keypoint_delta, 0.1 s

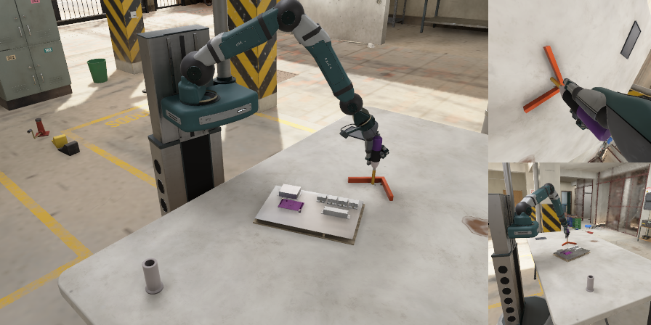R 473 687 1255, 56 52 -64, 27 62 74, 0, tips 70 93 78, 22 52 86, 5 43 73. Base. Camera 815, -2 48 88, 100 4 0

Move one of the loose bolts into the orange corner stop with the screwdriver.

R490501497500499499500499499t494503501i500498495m500502495 B500500500
